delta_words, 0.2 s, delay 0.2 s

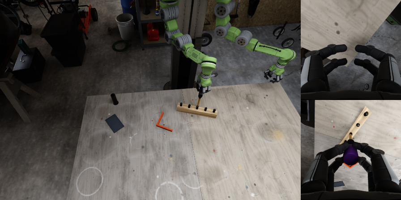R 288 995 783, 1 100 2, 38 2 -92, 7, tips 19 -12 145, 18 11 145, -18 11 146, -18 -13 146. L 887 1149 988, 0 100 1, -55 -1 84, 16, tips 18 16 131, 18 -16 131, -18 -16 131, -18 16 131. Base. Camera 1286, -5 81 58, 100 7 0

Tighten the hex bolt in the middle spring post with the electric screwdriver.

R down 10 close 7t498514493i503477488m503478489r503524488 L right 0 tipaway 0 close 1t500500500i500500500m500500500r500500500 B500500500
